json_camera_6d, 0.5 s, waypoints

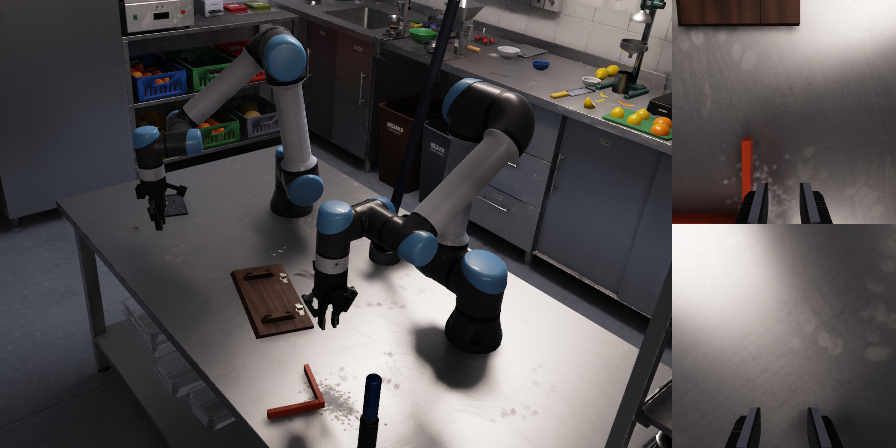R -543 -12 2087, 2 87 49, 1 49 -87, 32. L -18 222 1585, -5 87 50, 94 -13 32, 22. Camera 1892, 5 -87 -50
{"right": {"position": [-0.543, -0.012, 2.087], "rotation": [1.000, -0.023, -0.003, 0.008, 0.488, -0.873], "gripper": 0.032}, "left": {"position": [-0.018, 0.222, 1.585], "rotation": [-0.340, -0.484, 0.806, 0.939, -0.127, 0.320], "gripper": 0.022}}

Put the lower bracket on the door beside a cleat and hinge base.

{"right": {"position": [-0.658, -0.042, 2.147], "rotation": [0.992, 0.019, -0.121, -0.114, 0.493, -0.862], "gripper": 0.032}, "left": {"position": [-0.018, 0.222, 1.585], "rotation": [-0.340, -0.483, 0.807, 0.939, -0.126, 0.320], "gripper": 0.022}}
